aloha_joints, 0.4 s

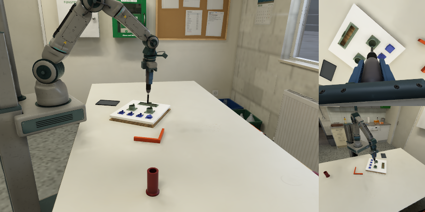R joints 38 30 26 102 -6 49 5, 554 -127 237, 6 14 -99, -28 -95 -15, 34. Torso joints 546. Base. Camera -253 -1186 569, 60 72 -34, 77 -64 2
[0.661, 0.529, 0.455, 1.780, -0.101, 0.854, 0.088, 0.31, 0.546, 0.000, 0.000, 0.000]

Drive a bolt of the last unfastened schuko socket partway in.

[0.576, 0.436, 0.364, 1.940, -0.212, 0.786, 0.237, 0.00, 0.546, 0.000, 0.000, 0.000]
